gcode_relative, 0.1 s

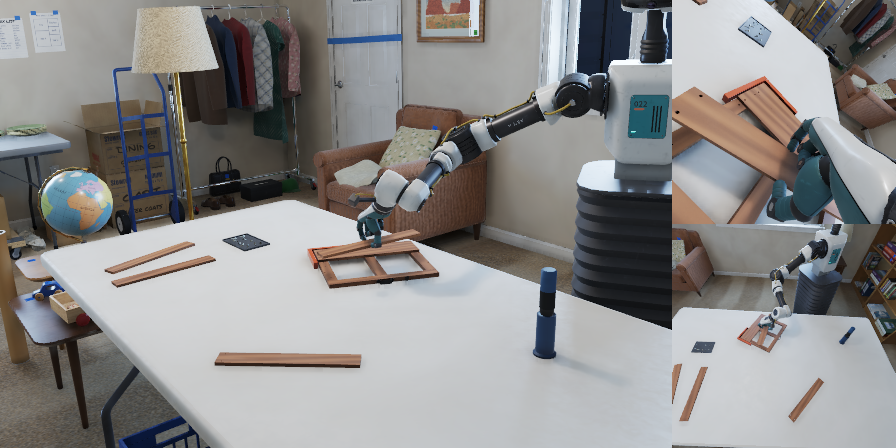R 242 -699 71, 0 0 -100, -66 -75 0, 25, tips 16 20 107, 16 74 107, 6 45 63, -10 43 56, -22 42 51. Base. Camera 1924 -36 692, -87 -40 -29, -40 91 -4

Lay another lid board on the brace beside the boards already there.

G91 G1 X-6.5 Y-0.8 Z-6.8 A0.1 B-0.1 C-1.7 S10.1
